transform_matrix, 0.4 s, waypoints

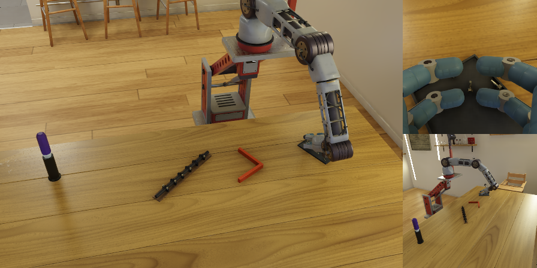R 666 137 27, -84 12 -53, 14 99 0, 12, tips 18 -14 130, 18 14 131, -18 14 131, -18 -14 131. Base. Camera 1802 -615 1125, -75 17 -64, 22 98 1
matrix: -0.521 0.135 -0.843 0.666 0.068 0.991 0.117 0.137 0.851 0.004 -0.526 0.027; gripper: 0.012; thumb: 0.018 -0.014 0.130; index: 0.018 0.014 0.131; middle: -0.018 0.014 0.131; ring: -0.018 -0.014 0.131
base: 0.000 0.000 0.000

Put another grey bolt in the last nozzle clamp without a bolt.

matrix: -0.522 0.135 -0.842 0.665 0.067 0.991 0.117 0.137 0.850 0.005 -0.526 0.022; gripper: 0.011; ring: -0.018 -0.014 0.130
